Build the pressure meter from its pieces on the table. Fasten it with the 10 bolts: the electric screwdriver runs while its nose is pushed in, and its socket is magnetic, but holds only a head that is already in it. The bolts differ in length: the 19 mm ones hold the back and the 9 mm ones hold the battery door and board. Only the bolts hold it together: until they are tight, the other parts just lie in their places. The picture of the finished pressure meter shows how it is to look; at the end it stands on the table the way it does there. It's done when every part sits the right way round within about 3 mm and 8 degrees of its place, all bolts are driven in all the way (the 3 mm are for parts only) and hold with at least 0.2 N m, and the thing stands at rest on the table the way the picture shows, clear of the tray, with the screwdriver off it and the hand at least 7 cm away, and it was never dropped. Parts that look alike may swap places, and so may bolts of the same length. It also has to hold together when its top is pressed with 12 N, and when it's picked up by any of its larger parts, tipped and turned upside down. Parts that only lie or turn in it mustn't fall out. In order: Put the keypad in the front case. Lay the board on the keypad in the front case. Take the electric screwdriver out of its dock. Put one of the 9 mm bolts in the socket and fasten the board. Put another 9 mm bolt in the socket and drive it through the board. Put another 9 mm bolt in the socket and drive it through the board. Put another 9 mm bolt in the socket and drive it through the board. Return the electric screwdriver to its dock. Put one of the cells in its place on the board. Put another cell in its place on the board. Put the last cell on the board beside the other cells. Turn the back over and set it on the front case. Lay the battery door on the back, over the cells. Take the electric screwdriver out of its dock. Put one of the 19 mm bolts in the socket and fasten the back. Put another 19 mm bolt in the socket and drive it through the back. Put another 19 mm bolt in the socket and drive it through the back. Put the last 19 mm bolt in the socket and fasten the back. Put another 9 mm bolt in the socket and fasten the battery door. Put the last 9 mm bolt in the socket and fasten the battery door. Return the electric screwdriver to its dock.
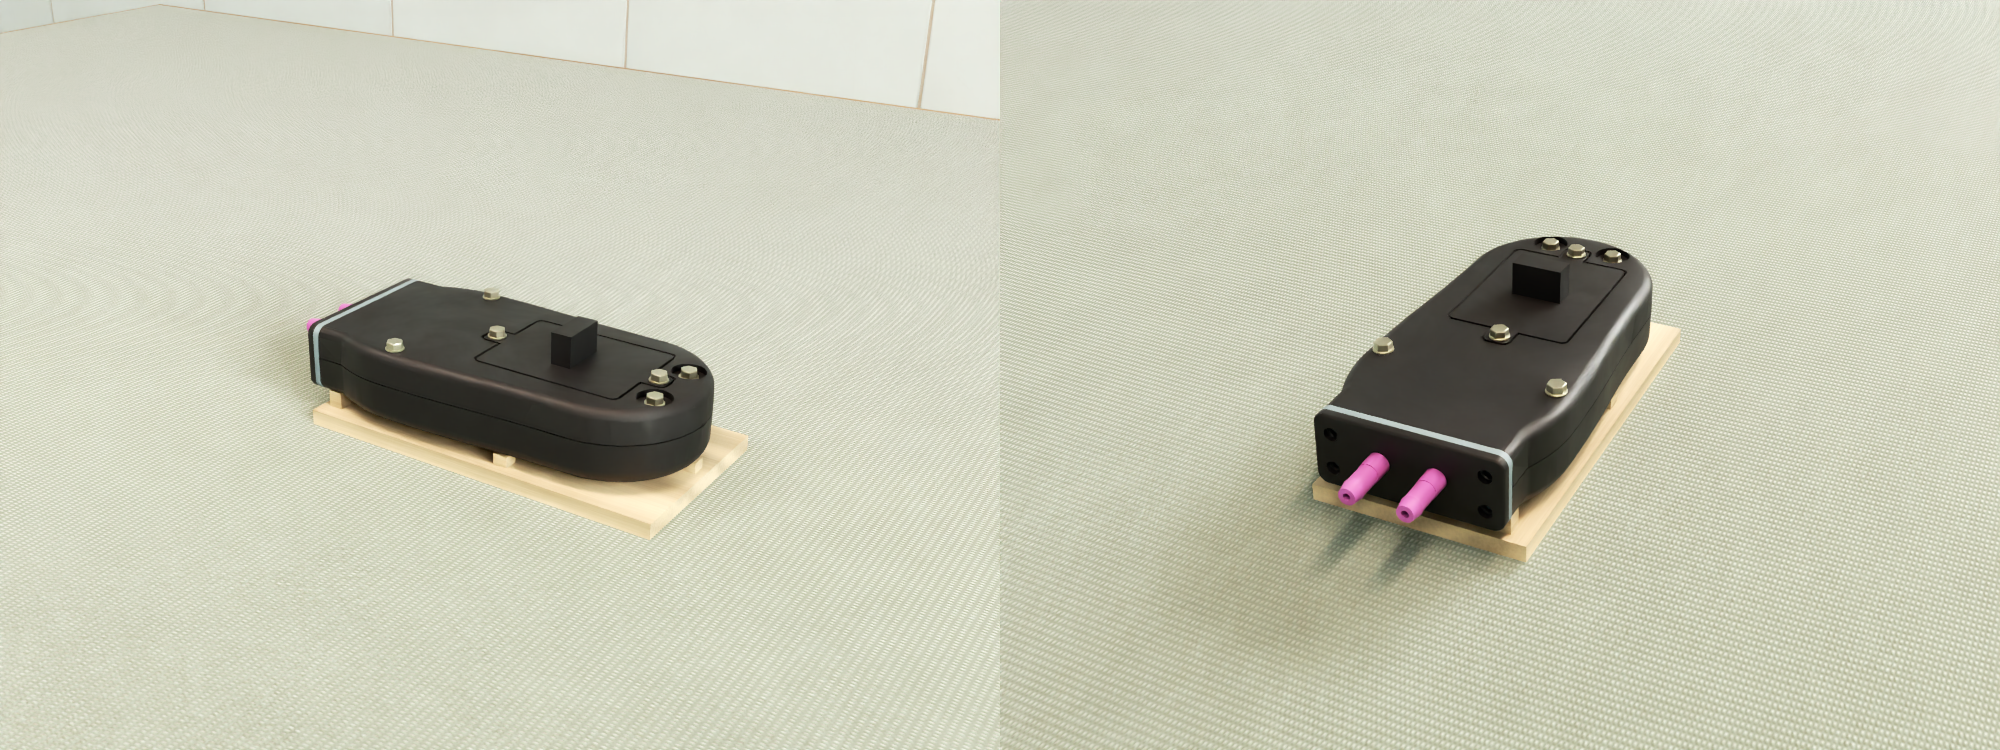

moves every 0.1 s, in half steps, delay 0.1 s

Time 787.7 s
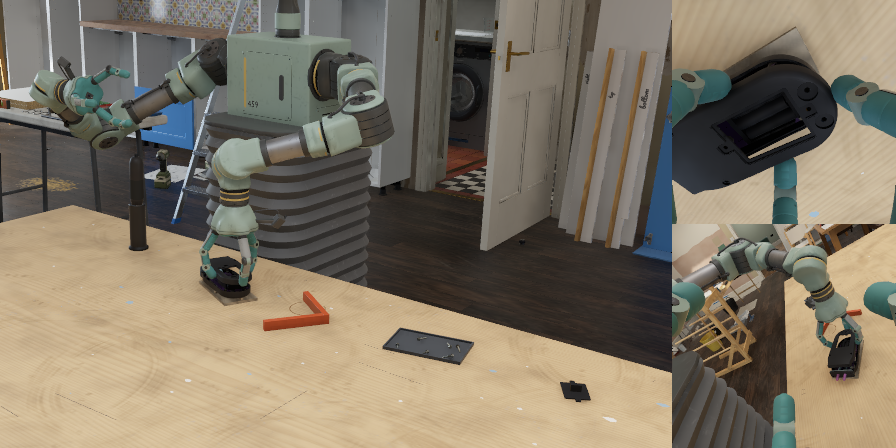C517 R377584745580500440470587460110t500437646i555532647m445532646e346618839 L451661680500600500548500412073t500542646i541478647m460478646e518581689

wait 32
Li487503498
hold
hold
hold
hold
hold
hold
hold
hold
hold
hold
hold
hold
hold
hold
hold
hold
hold
hold
hold
Lt500498499
hold
hold
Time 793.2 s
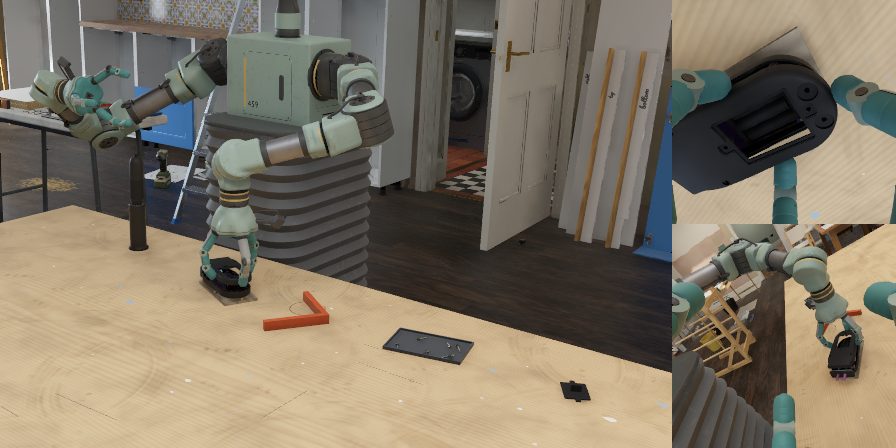C517 R377584745580500440470587460110t500437646i555532647m445532646e346618839 L451661681500600500548500412073t500542646i541478647m460478646e518581689

hold
Lt500498500
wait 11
L500500502
L499504504500498502500
L499508504
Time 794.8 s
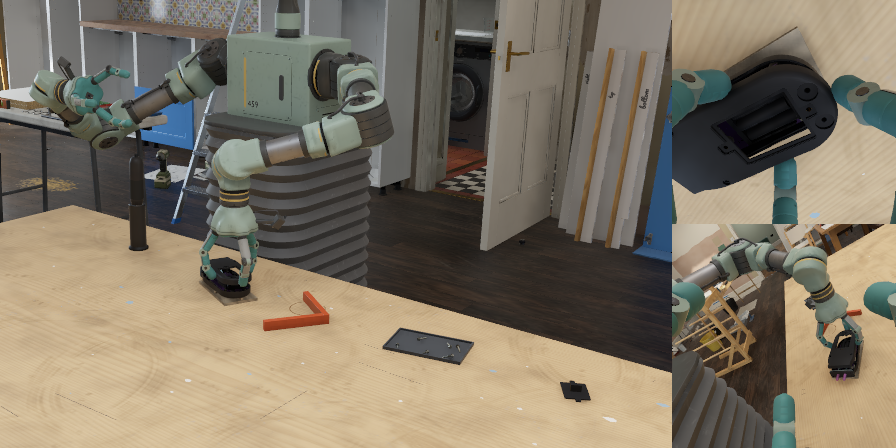C517 R377584745580500440470587460110t500437646i555532647m445532646e346618839 L451662681500600500548500412073t500542646i541478646m460478646e517581689

L499512504
L500510502
L500506502
L500504502
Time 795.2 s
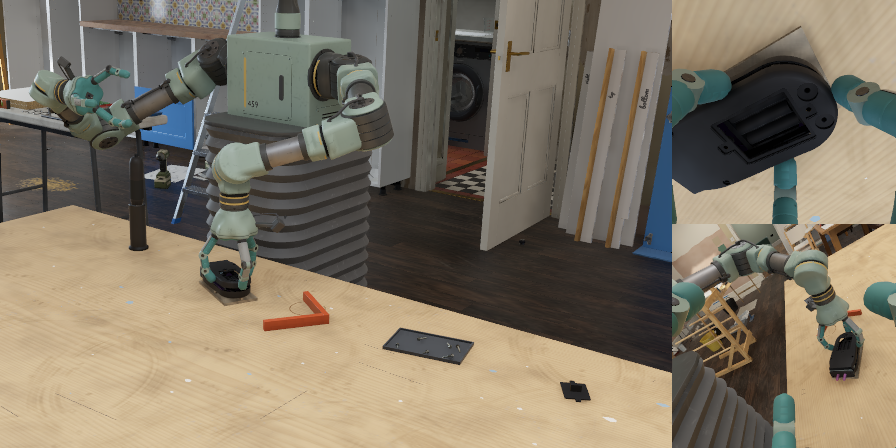C517 R377584745580500440470587460110t500437646i555532647m445532646e346618839 L450664681499600500549500413073t500542646i541478646m460478646e517583689

hold
L501502504
L501502504500498500500
hold
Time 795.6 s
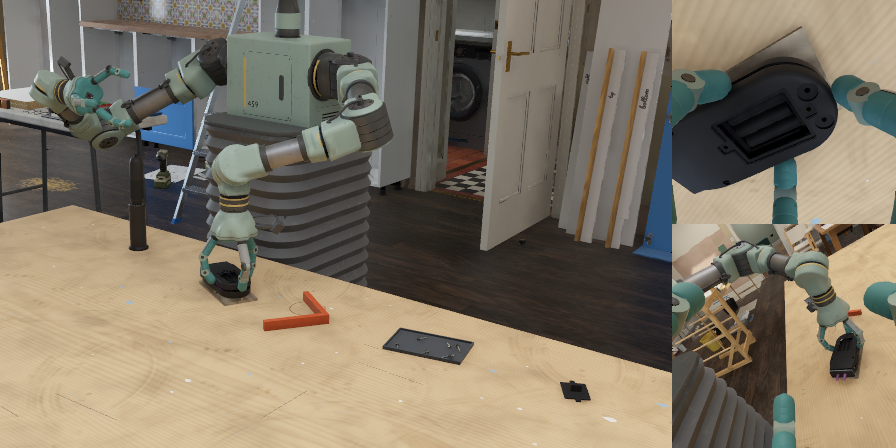C517 R377584745580500440470587460110t500437646i555532647m445532646e346618839 L450664681499600500549500413073t500542646i541478646m460478646e517583689

L500502502500500500500
L502502500500502500500
L502502500500504500500
L502500502500504500500
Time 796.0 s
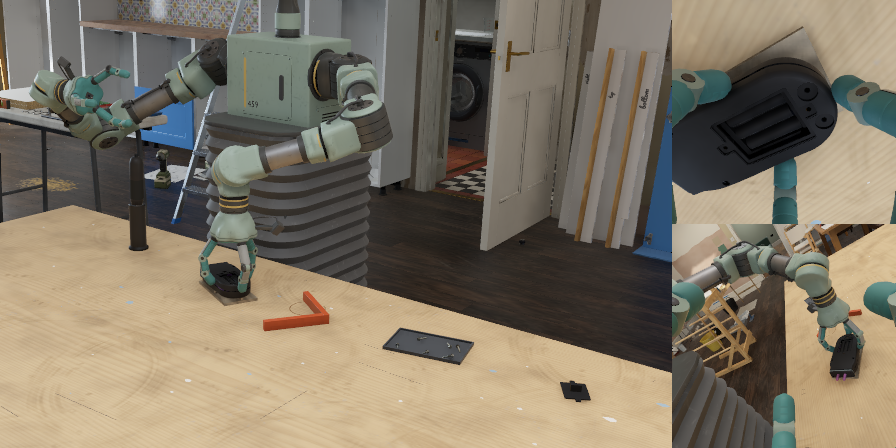C517 R377584745580500440470587460110t500437646i555532647m445532646e346618839 L450665681500600500549500413073t500542646i541477646m460478646e517583689

L502500502
L500500502500500500500
L502500502500496500500
L500500502
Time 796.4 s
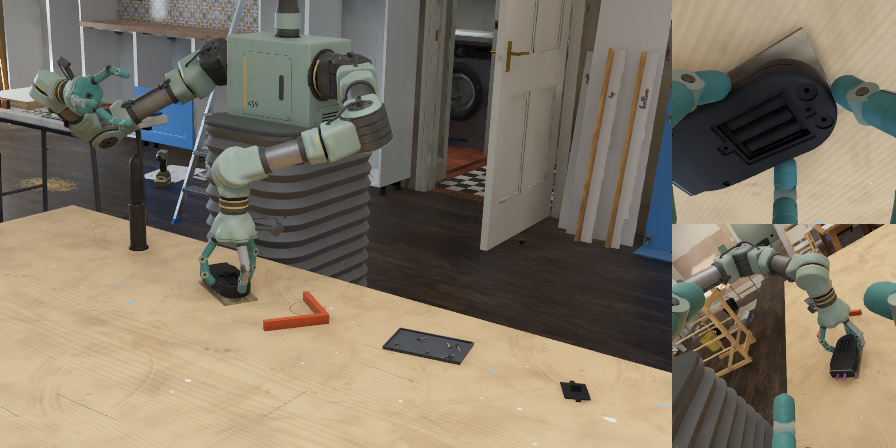C517 R377584745580500440470587460110t500437646i555532647m445532646e346618839 L450665681500600500548500412073t500542646i541477646m460478646e517584689

L502500502500496500500
L500500502500500500500
L500500502500502500500
hold
